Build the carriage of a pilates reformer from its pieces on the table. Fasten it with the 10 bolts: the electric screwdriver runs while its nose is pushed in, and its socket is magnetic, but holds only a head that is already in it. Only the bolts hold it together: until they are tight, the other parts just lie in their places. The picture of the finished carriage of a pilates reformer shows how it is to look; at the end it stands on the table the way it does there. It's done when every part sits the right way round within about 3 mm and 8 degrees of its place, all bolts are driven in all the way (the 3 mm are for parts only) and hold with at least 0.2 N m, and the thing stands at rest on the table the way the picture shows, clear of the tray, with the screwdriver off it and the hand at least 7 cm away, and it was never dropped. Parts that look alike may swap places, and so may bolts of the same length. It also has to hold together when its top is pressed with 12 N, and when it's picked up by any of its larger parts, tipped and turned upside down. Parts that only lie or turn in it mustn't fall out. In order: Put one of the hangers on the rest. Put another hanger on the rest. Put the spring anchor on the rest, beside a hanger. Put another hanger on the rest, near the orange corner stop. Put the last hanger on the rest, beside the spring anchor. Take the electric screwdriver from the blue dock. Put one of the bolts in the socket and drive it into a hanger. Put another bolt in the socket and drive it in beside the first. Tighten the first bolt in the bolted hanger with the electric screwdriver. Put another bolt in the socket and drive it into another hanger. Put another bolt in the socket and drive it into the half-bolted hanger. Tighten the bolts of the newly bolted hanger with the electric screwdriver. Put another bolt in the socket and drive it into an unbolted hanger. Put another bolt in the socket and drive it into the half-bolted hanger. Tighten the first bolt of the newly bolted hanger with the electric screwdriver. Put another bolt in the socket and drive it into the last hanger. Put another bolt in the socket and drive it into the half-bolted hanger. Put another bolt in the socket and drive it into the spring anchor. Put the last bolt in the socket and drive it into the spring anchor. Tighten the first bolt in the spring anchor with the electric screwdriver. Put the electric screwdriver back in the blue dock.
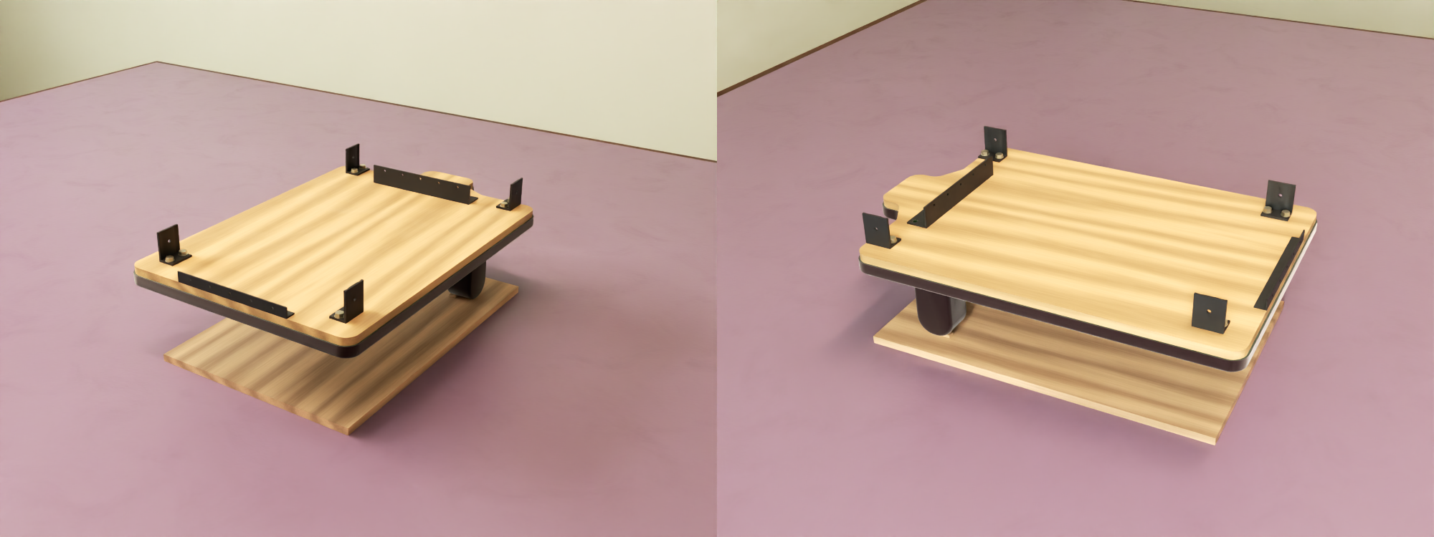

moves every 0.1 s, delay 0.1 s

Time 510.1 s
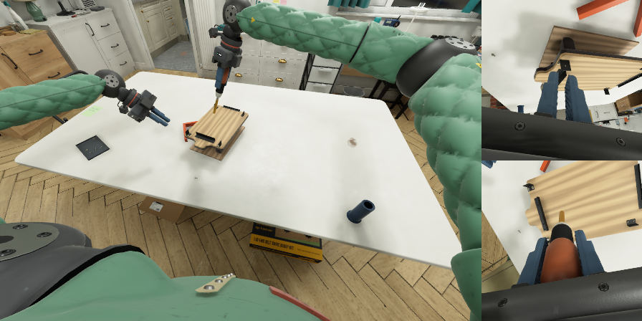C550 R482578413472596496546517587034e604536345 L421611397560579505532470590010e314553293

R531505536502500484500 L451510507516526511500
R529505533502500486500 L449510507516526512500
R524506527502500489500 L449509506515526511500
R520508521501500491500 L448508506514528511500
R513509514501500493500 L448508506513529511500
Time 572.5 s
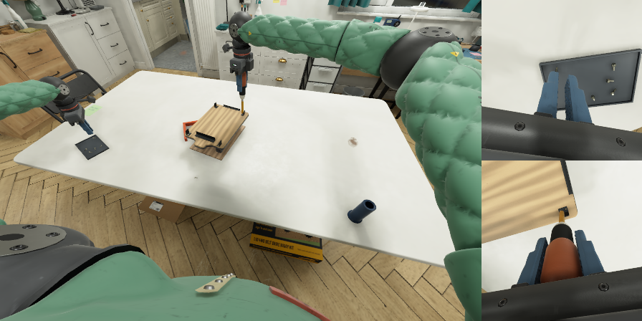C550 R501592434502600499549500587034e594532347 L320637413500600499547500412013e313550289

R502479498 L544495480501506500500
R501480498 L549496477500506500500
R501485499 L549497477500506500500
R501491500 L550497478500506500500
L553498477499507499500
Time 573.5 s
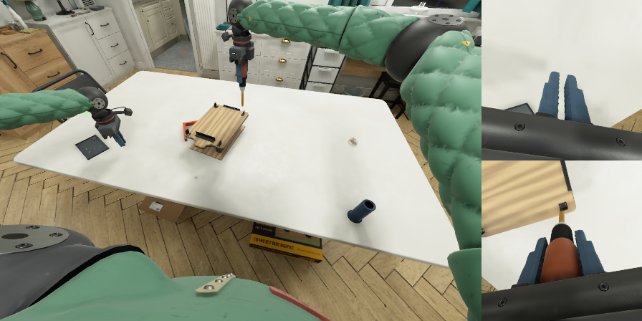C550 R501583435502600499549500587034e593527347 L370635391499600500526501404009e312542284

L551497479500507500500
L553499478500507500500
L553499478500506500500
L553498478500506499500
L551496479500506499500
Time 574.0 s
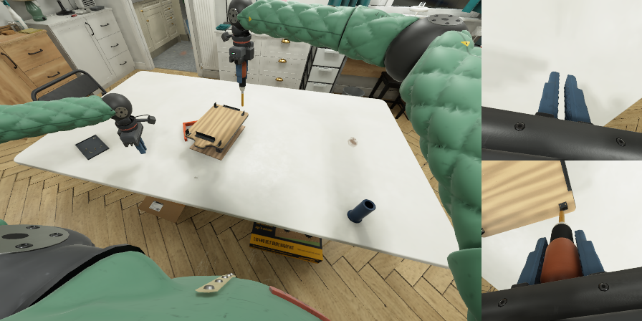C550 R501583435502600499549500587034e593527347 L397635380499600501515501401009e313551290

L550496478500507500500
L549497478499507500500e513536525
L547498479499506500500
L547498479500506500500
L542499480500505500500
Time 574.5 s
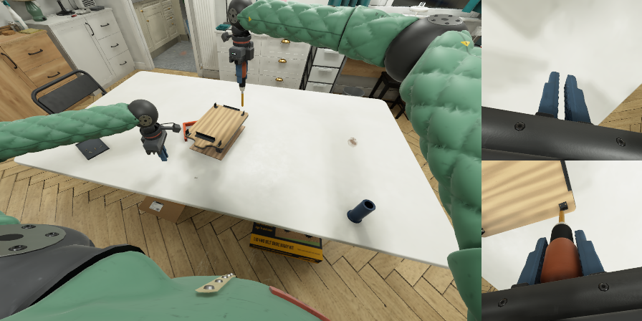C550 R501583435502600499549500587034e593528347 L424634369500600500503500400009e318567300

L538497482500505500500
L535497484500504500500
L534497485500504500500
L531498487500504500500
L527498488500504500500
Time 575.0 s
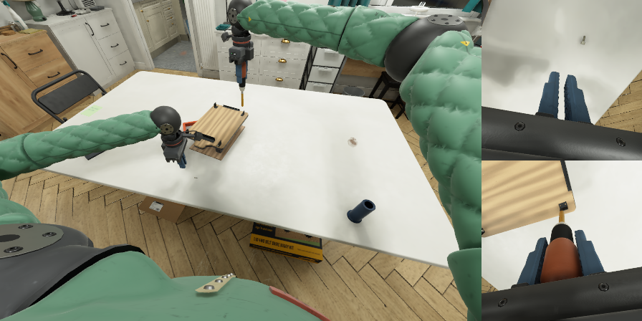C550 R501583434502600499549500587034e592527347 L444634359500600501494501400009e328583312

L524500488500503500500
L520505490500502500500
L516509492500502500500
L509512494
L504513496
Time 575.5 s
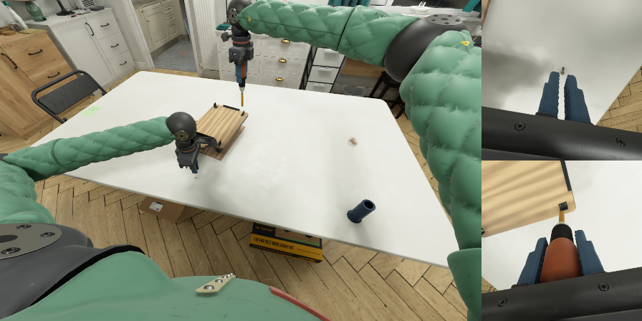C550 R501583434502600499549500587034e592527347 L455636354500600501489501401009e336594319

L501509497
L501505499
R501497498
L501499499
hold
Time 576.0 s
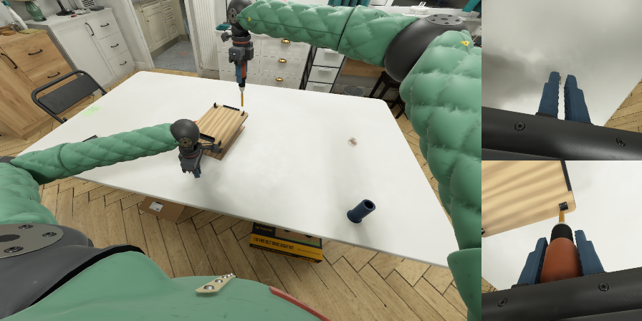C550 R501583434502600499549500587034e592527347 L456641354500600501489501401009e336596319

hold
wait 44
L500500499
L498505499500498500500
L497510499500495500500
L497511499500496500500
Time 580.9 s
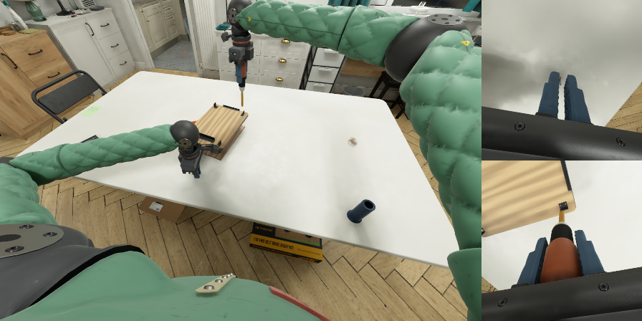C550 R501583434502600499549500587034e592527347 L455643354500600501491501400009e336596318

L499509499500498500500
L500505499
hold
hold
hold
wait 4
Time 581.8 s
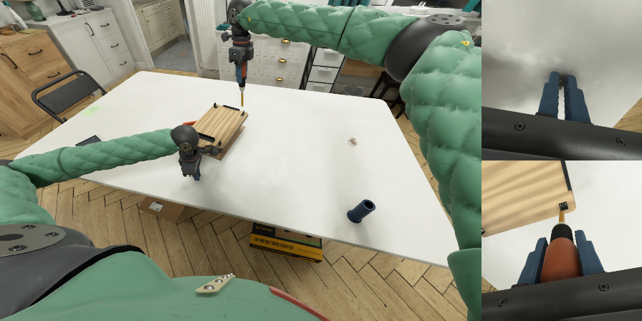C550 R501583434502600499549500587034e592527347 L455646354500600500494500400009e335597316

L500500500
L500501500
L501501499
L501501499
L501501499
L501501499
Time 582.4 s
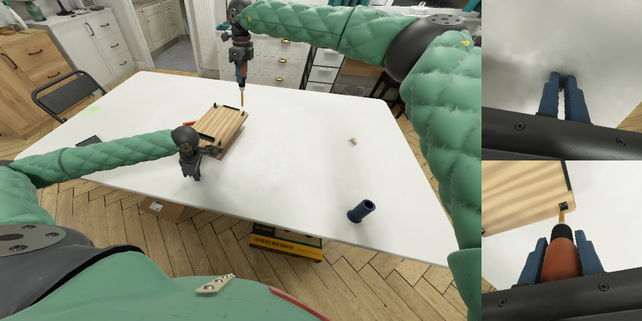C550 R501583434502600499549500587034e592527347 L455648354500600500494500400009e335597316

L501498499
hold
hold
L500499499
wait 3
L501498499500500500491
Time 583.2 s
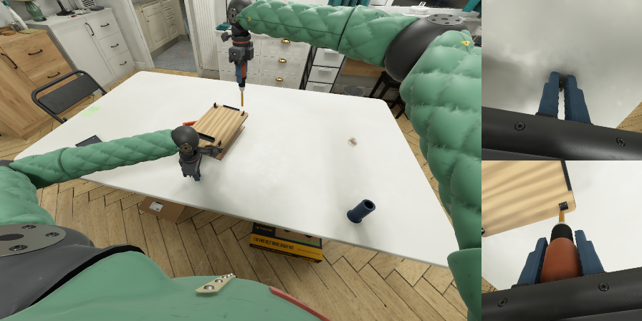C550 R501583434502600499549500587034e592527347 L455648354500600500494500400009e335597316

hold
hold
hold
hold
hold
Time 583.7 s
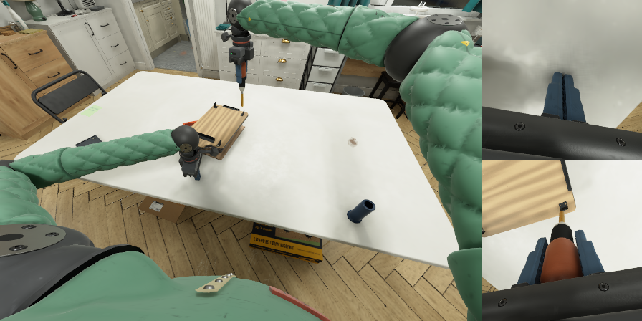C550 R501583434502600499549500587034e592527347 L455647354500600500494500400001e335597316

hold
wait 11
L500496499
L500491499500499500500
L500484500500495499500
L499478502500491498500
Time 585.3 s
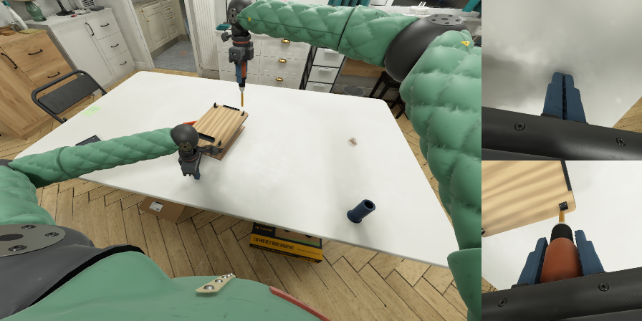C550 R501583434502600499549500587034e592527347 L455646354500600500494500400002e335596316

L499471506500484496500
L500468509500478494500
L500468511499473493500
L500472512498470493500
L500477513497468492500
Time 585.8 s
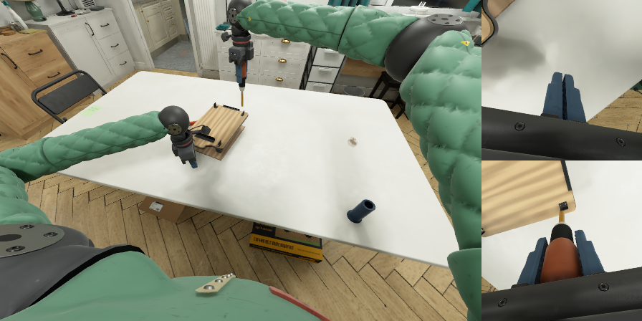C550 R501583434502600499549500587034e592527347 L454631359510600501533498406002e332591315

L500482513496467492500
L499484513495468492500
L499485513494469492500
L499486512494469491500
L499486513493468491500
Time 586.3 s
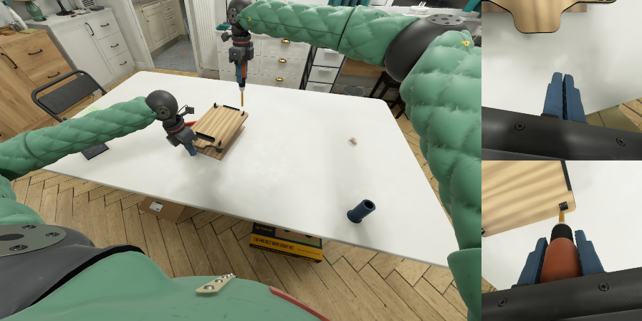C550 R501583434502600499549500587034e592527347 L453622366524597502579482441002e329586312

L498487513491468491500
L498488513490469491500
L499489512490469491500
L499490513489469491500
L499491514488470491500
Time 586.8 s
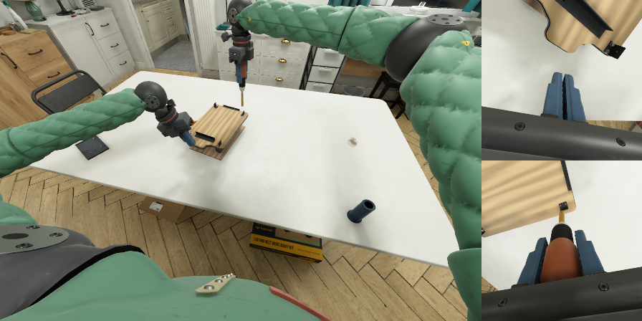C550 R501583434502600499549500587034e593527347 L453616374538592504592462498002e325582308

L499492513487471491500
R499496495500500502500 L499491513486471491500
R495494489500500504500 L499492513486472491500
R490490482500500507500 L499492513485473491500
R485486475499500510500 L499492511484473491500
